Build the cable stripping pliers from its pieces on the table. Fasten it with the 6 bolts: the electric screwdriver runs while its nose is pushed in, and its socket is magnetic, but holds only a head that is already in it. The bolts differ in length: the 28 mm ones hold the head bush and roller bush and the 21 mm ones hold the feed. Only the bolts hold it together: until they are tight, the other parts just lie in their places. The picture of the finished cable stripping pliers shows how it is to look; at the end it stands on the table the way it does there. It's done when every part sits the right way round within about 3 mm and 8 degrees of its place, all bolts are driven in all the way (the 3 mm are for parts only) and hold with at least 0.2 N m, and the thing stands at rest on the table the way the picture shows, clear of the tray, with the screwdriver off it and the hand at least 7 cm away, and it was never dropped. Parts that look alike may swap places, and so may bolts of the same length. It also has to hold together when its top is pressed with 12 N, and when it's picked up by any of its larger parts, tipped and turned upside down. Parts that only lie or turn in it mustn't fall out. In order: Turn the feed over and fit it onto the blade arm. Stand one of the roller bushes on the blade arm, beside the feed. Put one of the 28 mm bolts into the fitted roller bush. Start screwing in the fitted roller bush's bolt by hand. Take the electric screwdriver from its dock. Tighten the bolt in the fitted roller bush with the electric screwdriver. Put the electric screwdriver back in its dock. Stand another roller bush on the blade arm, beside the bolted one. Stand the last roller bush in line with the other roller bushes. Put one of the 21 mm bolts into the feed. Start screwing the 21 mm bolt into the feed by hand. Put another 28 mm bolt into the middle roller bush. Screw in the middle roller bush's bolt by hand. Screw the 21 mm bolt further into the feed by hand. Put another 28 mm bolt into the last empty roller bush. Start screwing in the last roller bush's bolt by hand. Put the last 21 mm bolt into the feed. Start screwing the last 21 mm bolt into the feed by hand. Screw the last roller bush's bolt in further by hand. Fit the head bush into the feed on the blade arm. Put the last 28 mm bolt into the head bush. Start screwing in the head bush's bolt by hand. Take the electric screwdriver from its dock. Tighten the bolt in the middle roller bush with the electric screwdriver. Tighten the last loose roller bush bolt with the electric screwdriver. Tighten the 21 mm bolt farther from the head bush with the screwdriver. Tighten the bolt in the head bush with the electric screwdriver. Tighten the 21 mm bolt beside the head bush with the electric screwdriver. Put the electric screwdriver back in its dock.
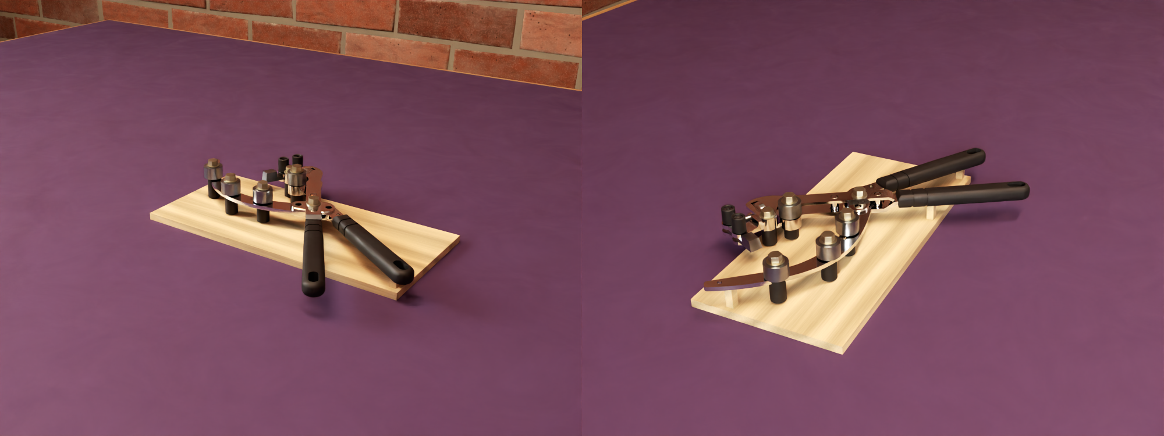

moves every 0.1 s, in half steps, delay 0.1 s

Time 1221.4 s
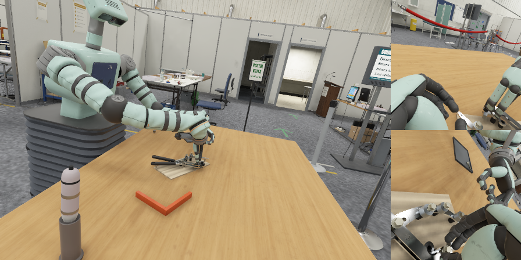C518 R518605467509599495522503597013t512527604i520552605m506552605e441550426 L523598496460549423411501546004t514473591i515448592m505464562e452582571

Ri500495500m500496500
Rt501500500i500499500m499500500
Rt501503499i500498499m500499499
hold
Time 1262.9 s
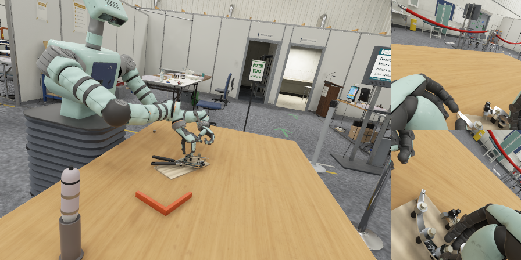C518 R504603474499600501583501444013t512527604i520552605m505553605e440554428 L523598496460549423411501546004t514473591i515448592m505464562e452582571

R497496497500436500500
R497498497500416500500m500499500e477478440
R497498497503408500500
R497496497503404500500
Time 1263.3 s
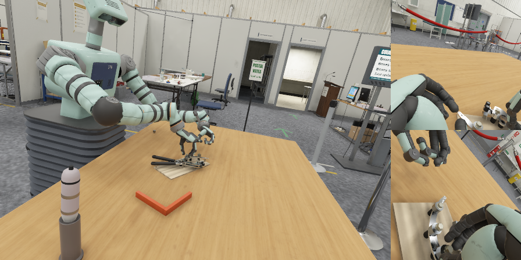C518 R505603474498600500600502499013t512526604i520552605m505552605e436550416 L523598496460549423411501546004t514473591i515448592m505464562e452582571

R499494499501404501500
R499494499501406501500
R500494497503406500500
R500496497503406500500
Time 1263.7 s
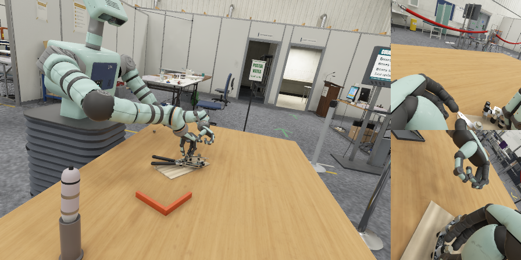C518 R505603474498600498575503566013t512526604i520552605m505552605e434545411 L523598496460549423411501546004t514473591i515448592m505464562e452582571

R500494500503406500500
R499494501503408500500
R499496504503424500500
R497496503501444501500
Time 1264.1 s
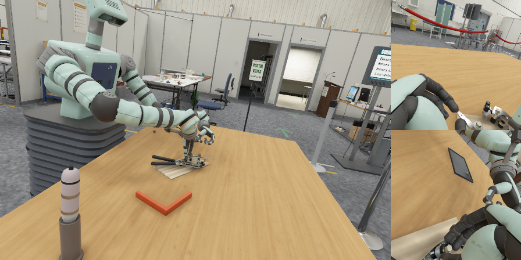C518 R506603475500600499518501598013t512526604i520552605m505552605e439548420 L523598496460549423411501546004t514473591i515448592m505464562e452582571

R499496501500468500500
R499496501
hold
Rt500501500i500498500m500498500
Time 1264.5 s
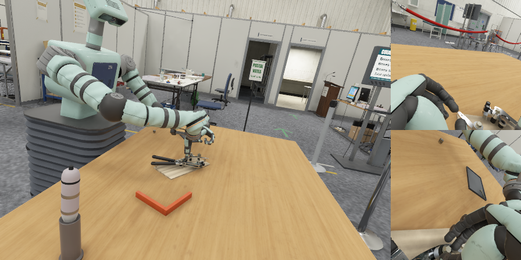C518 R506603475500600499504501600013t512526604i520552605m505552605e441548423 L523598496460549423411501546004t514473591i515448592m505464562e452582571

Rt500504500i500495500m500495500
R497496500
Rt500504500i499496500
Rt500501500i499499500
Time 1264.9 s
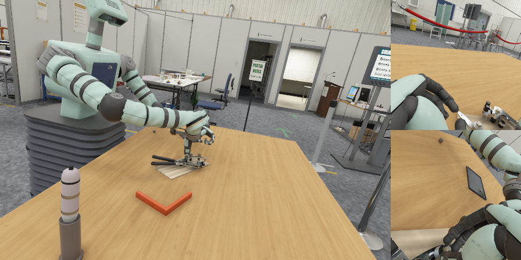C518 R506603475500600499505501600005t513530604i520547605m505547605e441548423 L523598496460549423411501546004t514473591i515448592m505464562e452582571

Rt501503499i499498499m500498499
R497498500500502500500
R497498500500518500500m500498499
R497498500500540500500
R497498500500564500500i500499500
